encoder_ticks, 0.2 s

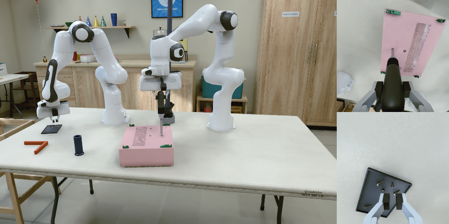R joints -29 19 -31 154 45 14 34, 191 -723 43, 0 0 -100, -68 74 0, 11. L joints 29 -2 7 126 0 56 56, 484 55 301, 0 0 -100, 34 -94 0, 32. Camera 1748 316 617, -94 -17 -29, -17 99 -1
1714,2265,1696,3797,2564,2206,2435,11,2373,2021,2128,3485,2051,2685,2680,32

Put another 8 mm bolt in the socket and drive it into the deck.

1714,2265,1696,3797,2565,2206,2434,11,2373,2021,2129,3486,2051,2683,2681,0
